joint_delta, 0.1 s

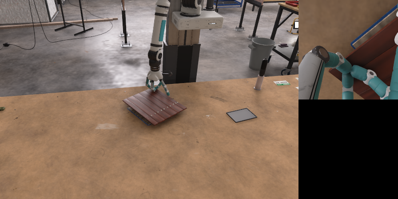R joints 41 61 104 1 17 23, 416 -306 35, -1 2 -100, 42 -91 -2, 3, tips 0 -6 131, 102 -33 138, 7 9 131, -7 9 131, -100 -32 139. Torso joints 822. Base. Camera 1742 -530 864, -82 11 -56, 14 99 0

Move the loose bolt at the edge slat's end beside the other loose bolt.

R501483510500506499497t500501500i498501502m498499499r502499499l500500500 B500500500
